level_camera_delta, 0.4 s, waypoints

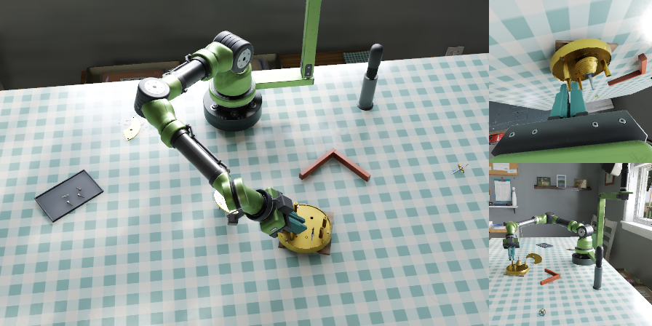R 120 1135 777, 66 74 15, -17 -5 98, 8. Camera 1974, 0 76 65, 100 0 0

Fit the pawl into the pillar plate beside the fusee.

R504477502532542518501
